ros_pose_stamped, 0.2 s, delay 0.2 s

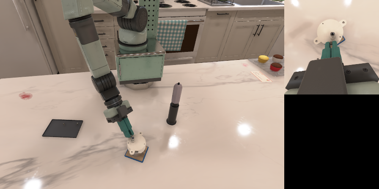R 451 -116 74, 53 32 -78, 55 -83 3, 6. Camera 847 -150 596, -76 16 -63, 19 98 2
pose: {position: {x: 0.4511, y: -0.1161, z: 0.0738}, orientation: {x: -0.902, y: -0.277, z: -0.321, w: 0.081}}
gripper: {position: 0.0061}

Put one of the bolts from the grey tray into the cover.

pose: {position: {x: 0.4507, y: -0.1157, z: 0.0710}, orientation: {x: -0.902, y: -0.277, z: -0.322, w: 0.080}}
gripper: {position: 0.0211}
